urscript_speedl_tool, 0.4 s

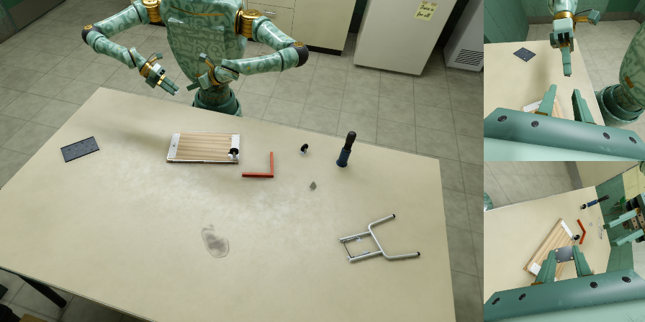R -286 878 1151, 78 57 -26, 48 -81 -35, 31. L -194 817 1099, -74 58 33, 51 18 84, 31. Base. Camera 1854, 0 76 65, 100 -1 0

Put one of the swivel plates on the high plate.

speedl(in_tool([-0.004, 0.086, 0.018, -0.32, -0.02, -0.48]), a=5) # right
rq_move(255) # right
speedl(in_tool([0.002, 0.000, 0.000, 0.00, 0.00, 0.00]), a=5) # left
rq_move(184) # left
set_base([0.000, 0.000, 0.000])
